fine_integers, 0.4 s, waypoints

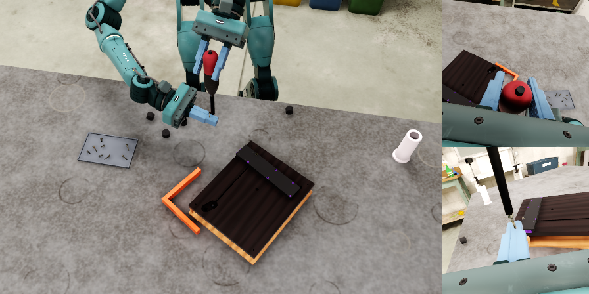R 632 -102 886, 49 86 -12, 87 -50 0, 0. L 654 -116 1097, 70 -39 -59, -49 -87 0, 34. Base. Camera 1319 -153 1830, -54 6 -84, 10 100 0
63186,-10198,88585,-16904,-9833,-15004,0,65438,-11584,109691,25286,-6677,12870,3358,0,0,0

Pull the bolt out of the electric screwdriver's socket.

63179,-10177,84546,-16912,-9819,-15001,0,65403,-11616,105552,25284,-6651,12826,1049,5,4,0
